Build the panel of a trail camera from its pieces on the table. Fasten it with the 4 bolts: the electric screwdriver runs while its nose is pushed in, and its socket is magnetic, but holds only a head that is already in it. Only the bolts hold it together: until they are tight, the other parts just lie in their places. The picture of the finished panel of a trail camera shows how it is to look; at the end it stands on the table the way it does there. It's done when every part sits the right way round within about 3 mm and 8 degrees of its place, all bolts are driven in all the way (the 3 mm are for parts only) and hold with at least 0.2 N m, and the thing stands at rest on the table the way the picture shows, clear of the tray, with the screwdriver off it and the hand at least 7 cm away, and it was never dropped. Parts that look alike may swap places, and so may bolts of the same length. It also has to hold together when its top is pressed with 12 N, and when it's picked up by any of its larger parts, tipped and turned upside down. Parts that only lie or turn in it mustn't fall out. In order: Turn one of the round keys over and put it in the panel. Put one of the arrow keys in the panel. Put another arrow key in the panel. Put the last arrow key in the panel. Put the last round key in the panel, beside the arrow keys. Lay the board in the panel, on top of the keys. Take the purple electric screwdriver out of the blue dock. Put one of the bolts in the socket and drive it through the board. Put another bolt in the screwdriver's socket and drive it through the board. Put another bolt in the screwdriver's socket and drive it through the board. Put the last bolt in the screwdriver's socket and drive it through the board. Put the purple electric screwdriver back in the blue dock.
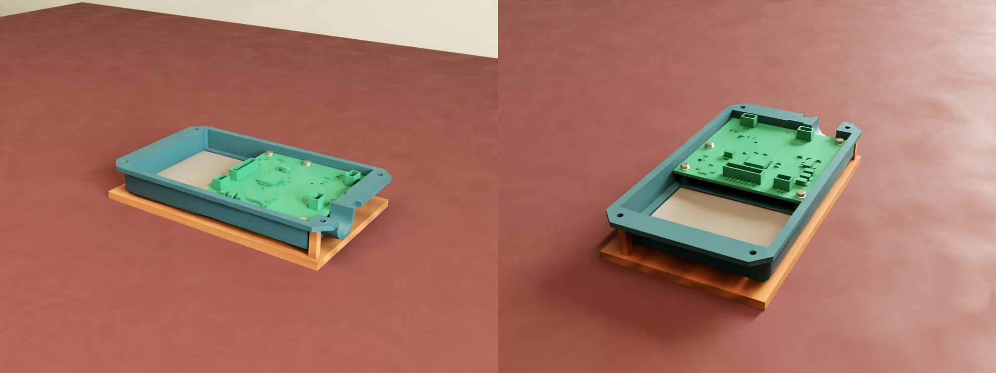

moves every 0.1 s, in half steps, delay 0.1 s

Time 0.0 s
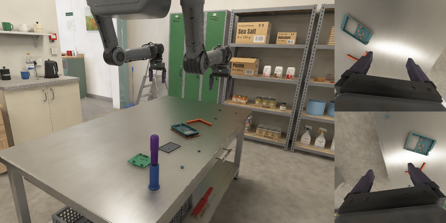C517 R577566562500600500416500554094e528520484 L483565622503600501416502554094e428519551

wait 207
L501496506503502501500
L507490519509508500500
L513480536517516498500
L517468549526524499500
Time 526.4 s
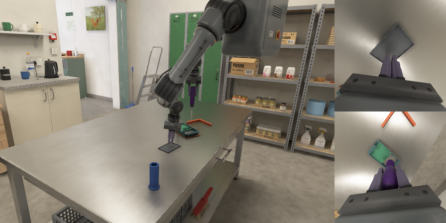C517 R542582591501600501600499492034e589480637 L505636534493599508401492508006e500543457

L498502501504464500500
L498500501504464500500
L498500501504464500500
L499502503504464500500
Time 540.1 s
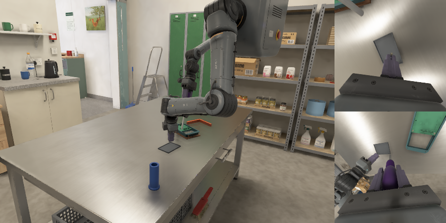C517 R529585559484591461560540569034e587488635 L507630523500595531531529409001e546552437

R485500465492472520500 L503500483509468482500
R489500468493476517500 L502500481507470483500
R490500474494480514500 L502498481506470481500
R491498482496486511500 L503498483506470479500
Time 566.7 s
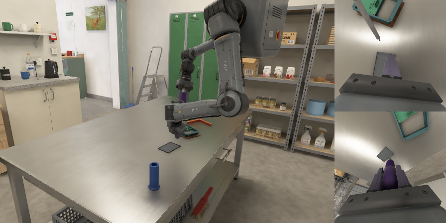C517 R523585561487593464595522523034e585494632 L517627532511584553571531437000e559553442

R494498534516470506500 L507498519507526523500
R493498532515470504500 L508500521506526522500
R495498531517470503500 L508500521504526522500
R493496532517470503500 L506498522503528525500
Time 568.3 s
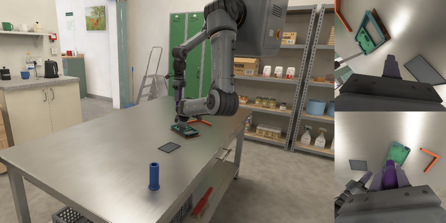C517 R520589588500600500542500591034e569477623 L523626550496582558470554421000e548552438

R500504500500498500500 L506498522499526525500
L506498522498526523500
L506498522500526522500
L508498521499526525500
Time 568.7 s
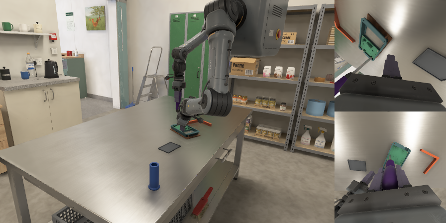C517 R520590588500600500541500591034e568478622 L524626555492581558446546429000e543552439

L508498521499526525500e469506510
Re496494497 L506498522498526523500
L506498522496526524500e475504517
L508498521496526524500
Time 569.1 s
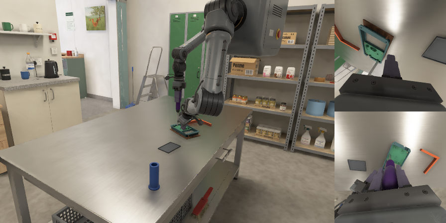C517 R520590588500600500541500591034e568478622 L525625560489580559425532442000e537552442

L508498521496526524500
L506496522496526524500
L506498522496526524500
L508498521496526524500
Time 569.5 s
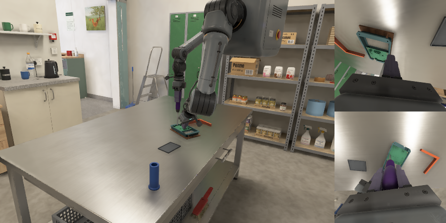C517 R520590588500600500541500591034e568478622 L527625564486580559410515458000e532554446

L508498521496526524500
L507498523494526525500
L507498523494524525500
L506498522493524523500
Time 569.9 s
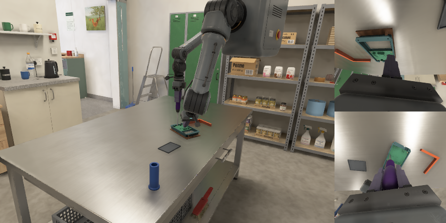C517 R520590588500600500541500591034e568478622 L528624569483579559403495477000e527554452

L507498519492526524500
L506498522493526526500
L506498522493524523500
L506498522493524523500
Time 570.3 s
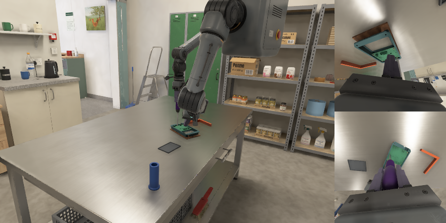C517 R520590588500600500541500591034e568478622 L530624574479579558403476497000e523554459

L506498522492526524500
L508498521492526524500
L508498521492524524500
L508498521492524524500
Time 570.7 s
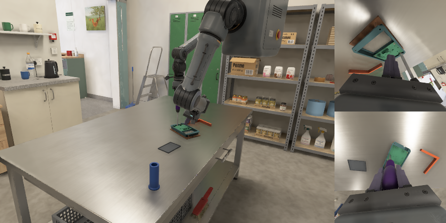C517 R520590588500600500541500591034e568478622 L531624579476578558410459518000e519554466

L506498522492524524500
L506498522490524525500
L506498522490524525500
L508498521489524523500
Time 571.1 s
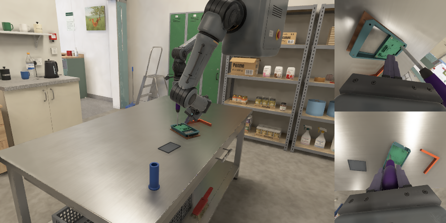C517 R520590588500600500541500591034e568478622 L533623584472577557425445537000e516553475

L507498519489524523500
L505498520489524523500
L506500522489522523500
L505504520490520520500
